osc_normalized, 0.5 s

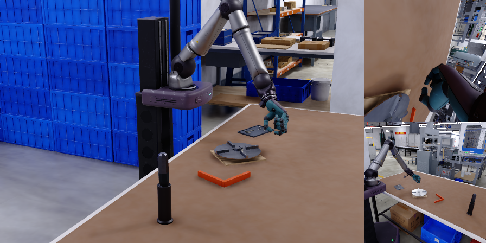R 554 -206 82, -8 -78 -62, 95 14 -29, 0, tips 18 36 106, 18 58 108, 7 43 74, -10 40 66, -21 39 59. Base. Camera 1054 -1987 682, -43 86 -29, 89 45 -1

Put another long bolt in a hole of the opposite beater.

[-0.038, 0.266, -0.035, 0.130, 0.204, 0.490, 1.00, 0.000, 0.000, 0.000, 0.000, 0.000, 0.000, 0.000, 0.000, 0.000, 0.000, 0.000, 0.000, 0.000, 0.000, 0.000, 0.000, 0.000, 0.000]
